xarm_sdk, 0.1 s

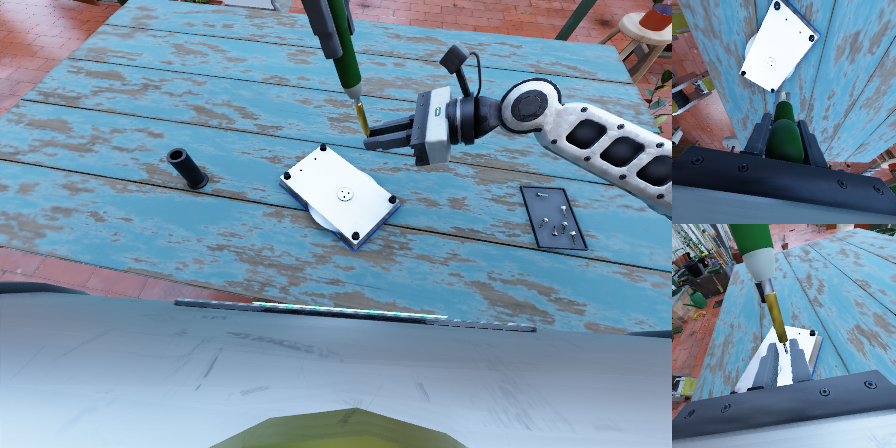R 423 -37 914, 16 87 -46, 98 -18 0, 16. L 434 26 1064, -5 -34 -94, 96 -29 6, 34. Base. Head 4 64. Camera 102 4 1231, 44 3 -90, 7 -100 0
right.set_servo_cartesian([422.9, -36.6, 914.3, -179.9, -62.7, 79.8])
right.set_gripper_position(125)
left.set_servo_cartesian([434.0, 25.5, 1063.7, 176.5, 20.0, 71.9])
left.set_gripper_position(265)
base.move(0.0, 0.0, 0.0)
head.move(4.0, 64.1)

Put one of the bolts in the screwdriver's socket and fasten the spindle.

right.set_servo_cartesian([422.8, -37.1, 913.8, -179.8, -62.8, 79.7])
right.set_gripper_position(102)
left.set_servo_cartesian([433.8, 25.7, 1064.7, 176.5, 20.1, 71.9])
left.set_gripper_position(0)
base.move(-0.2, 0.0, 0.0)
